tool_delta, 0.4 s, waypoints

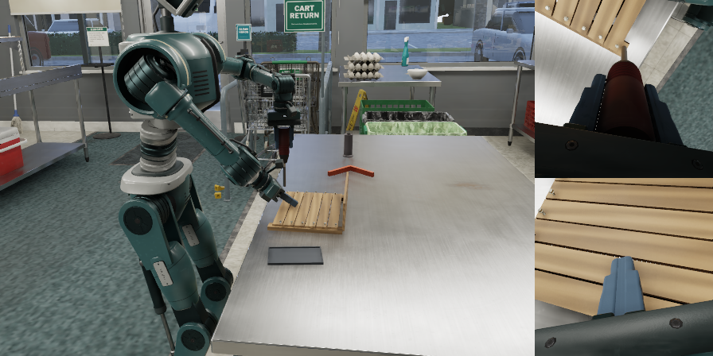R 73 597 1527, 75 64 18, 22 1 -98, 0. L 48 432 1659, 0 100 1, -100 0 -9, 37. Base. Camera 631, -1 32 95, 100 2 0

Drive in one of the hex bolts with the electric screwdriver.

R495502503499498500500 L500499498500500500463 B500500500
